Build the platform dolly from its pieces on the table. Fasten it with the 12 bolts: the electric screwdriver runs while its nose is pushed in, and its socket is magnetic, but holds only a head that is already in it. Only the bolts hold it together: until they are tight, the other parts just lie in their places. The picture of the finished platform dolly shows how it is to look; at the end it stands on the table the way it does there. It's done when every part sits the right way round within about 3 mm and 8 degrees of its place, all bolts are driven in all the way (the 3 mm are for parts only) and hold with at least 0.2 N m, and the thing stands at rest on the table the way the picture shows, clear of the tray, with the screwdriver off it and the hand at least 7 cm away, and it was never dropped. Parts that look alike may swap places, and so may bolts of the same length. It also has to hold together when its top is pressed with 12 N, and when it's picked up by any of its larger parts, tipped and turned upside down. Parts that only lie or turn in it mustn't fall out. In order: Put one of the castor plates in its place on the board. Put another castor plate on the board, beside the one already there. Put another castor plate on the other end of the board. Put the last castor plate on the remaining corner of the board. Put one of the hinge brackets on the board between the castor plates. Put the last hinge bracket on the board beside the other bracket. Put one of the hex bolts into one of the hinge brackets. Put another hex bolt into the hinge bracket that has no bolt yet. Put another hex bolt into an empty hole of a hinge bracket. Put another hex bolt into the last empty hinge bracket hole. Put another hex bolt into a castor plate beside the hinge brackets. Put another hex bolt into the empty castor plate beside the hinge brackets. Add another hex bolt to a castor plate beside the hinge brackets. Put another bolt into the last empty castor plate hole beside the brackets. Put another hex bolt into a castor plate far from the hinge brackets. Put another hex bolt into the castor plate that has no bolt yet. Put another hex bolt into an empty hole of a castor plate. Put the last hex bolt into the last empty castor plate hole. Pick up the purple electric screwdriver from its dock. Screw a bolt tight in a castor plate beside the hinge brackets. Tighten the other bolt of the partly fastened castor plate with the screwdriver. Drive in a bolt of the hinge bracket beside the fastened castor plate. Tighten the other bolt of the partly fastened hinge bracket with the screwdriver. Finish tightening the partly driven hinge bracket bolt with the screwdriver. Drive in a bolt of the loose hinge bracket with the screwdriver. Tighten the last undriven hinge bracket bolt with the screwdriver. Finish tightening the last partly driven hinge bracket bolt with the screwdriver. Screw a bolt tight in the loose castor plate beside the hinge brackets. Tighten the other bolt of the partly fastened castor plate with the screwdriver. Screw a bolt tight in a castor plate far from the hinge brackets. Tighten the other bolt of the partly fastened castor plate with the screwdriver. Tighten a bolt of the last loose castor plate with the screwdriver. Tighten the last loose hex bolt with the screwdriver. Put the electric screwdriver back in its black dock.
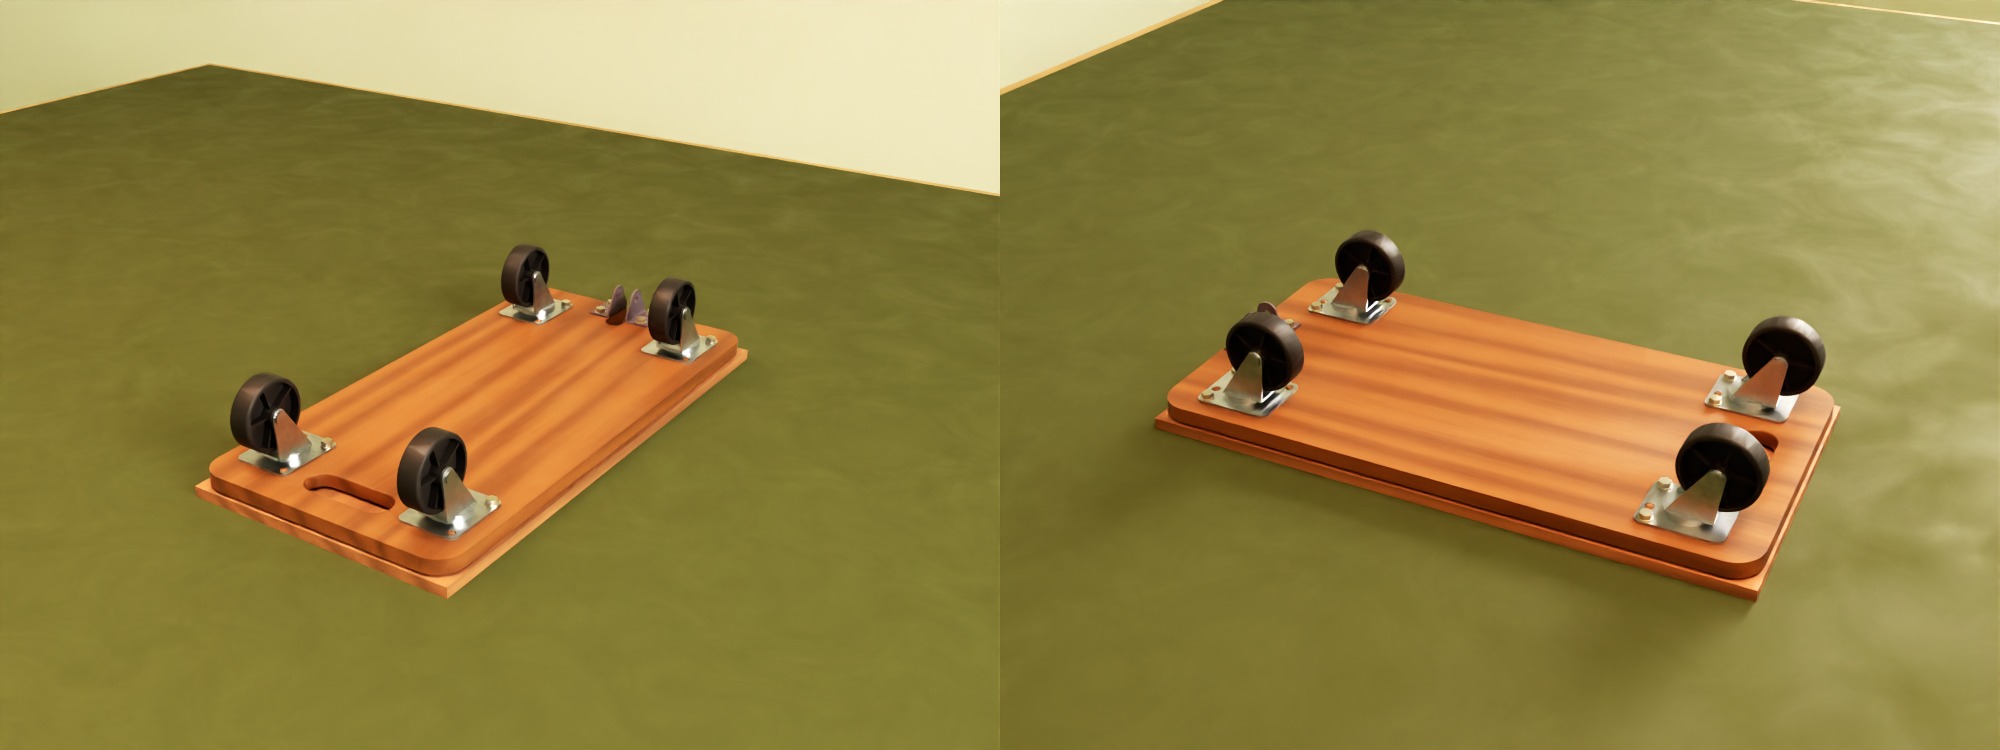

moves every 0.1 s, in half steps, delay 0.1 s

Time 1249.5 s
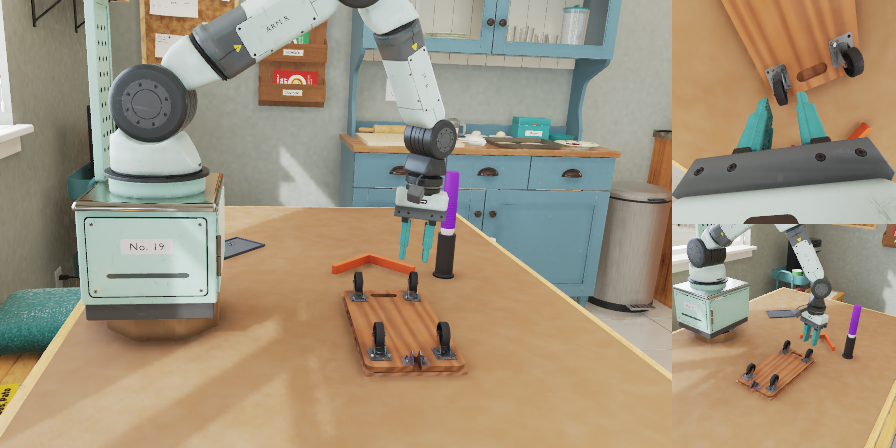C516 R542597527494600499400494503032e506473498

R504498503
R501500502500500500500
hold
hold
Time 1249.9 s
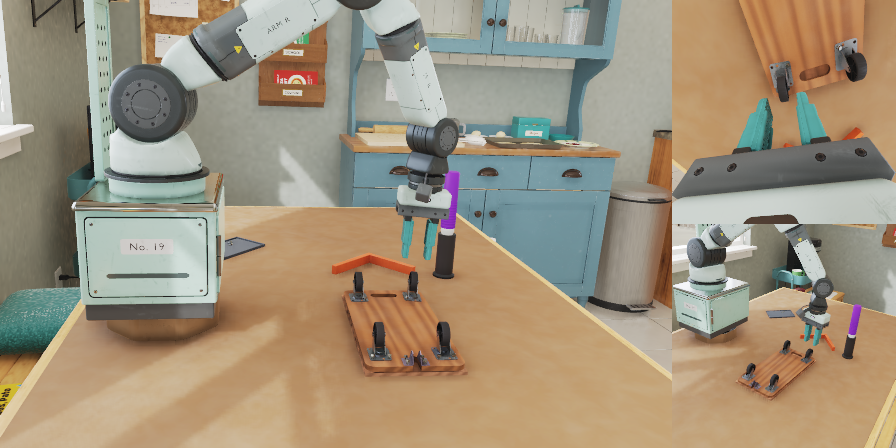C516 R543597528494600499400494500032e506473498

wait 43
R500506500
R498516501
R498528501500498500500
R499538498501498502500
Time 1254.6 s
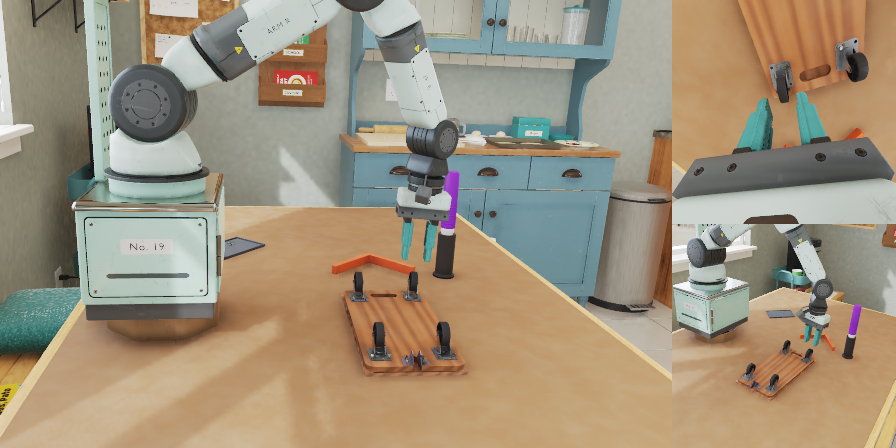C516 R543600528494600499400494499032e508475499

R501536497
R502528499
R501520502
R500516500
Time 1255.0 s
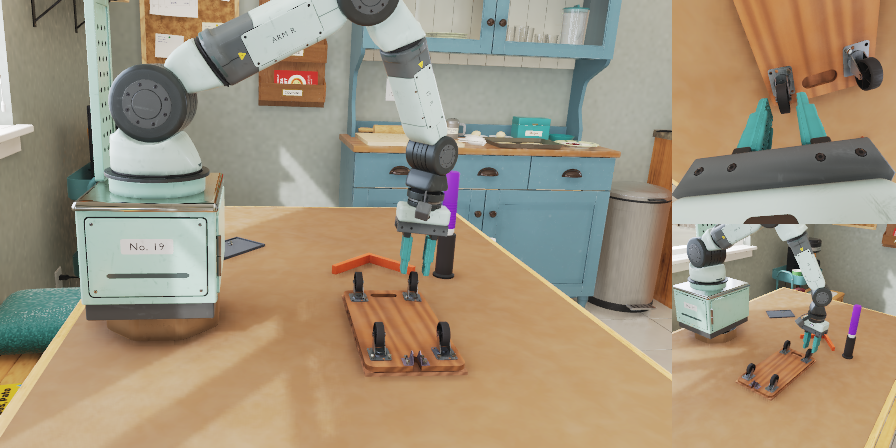C516 R543606528493600499400493499032e510480500

R500510500
R500504500
hold
R498502501500500500468
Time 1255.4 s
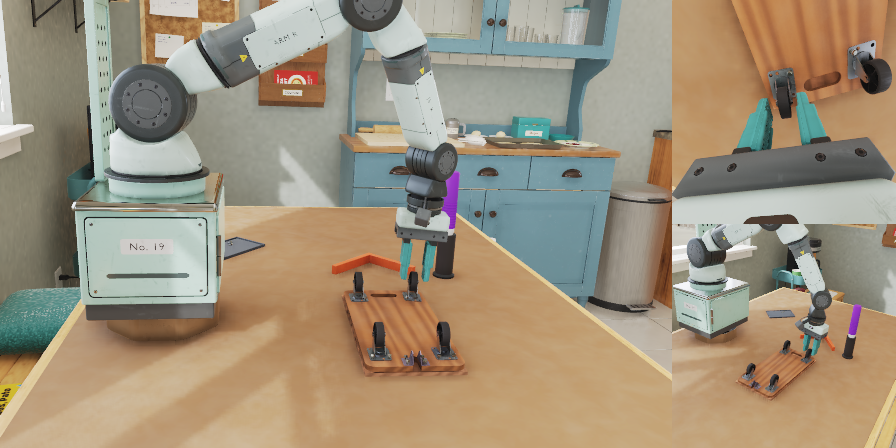C516 R543608528494600499400494499032e511481500

hold
R500500500
hold
hold
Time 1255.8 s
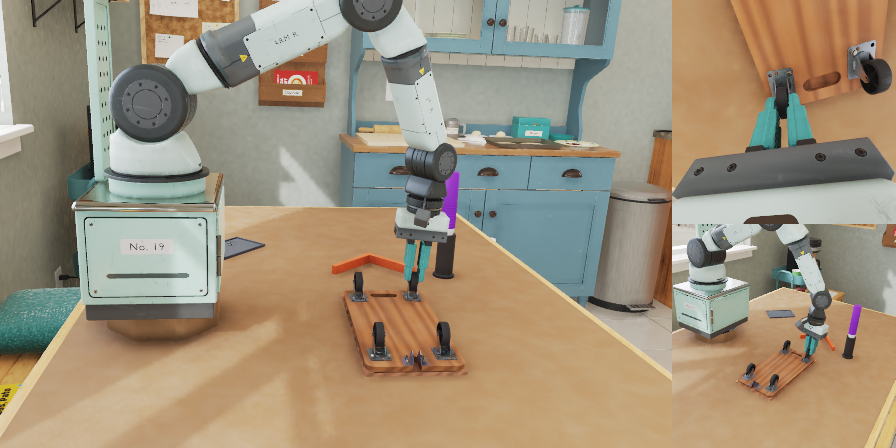C516 R543608528493600499400493499011e511481500

hold
hold
hold
hold
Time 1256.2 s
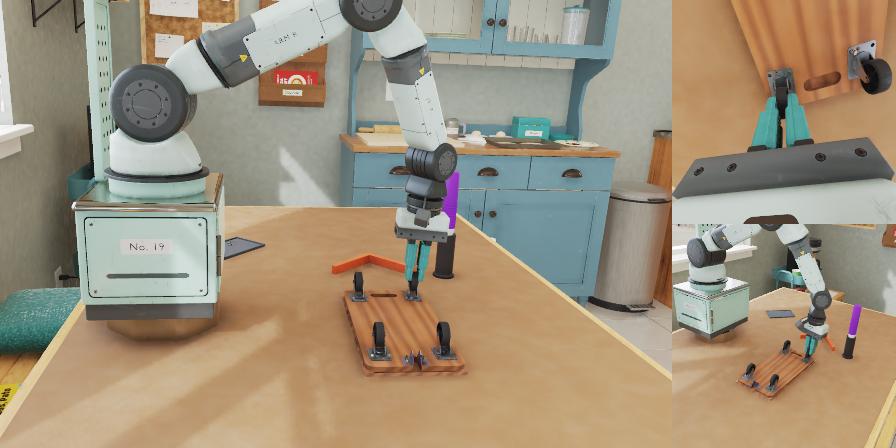C516 R543608528494600499400494499011e511481500

hold
hold
hold
hold
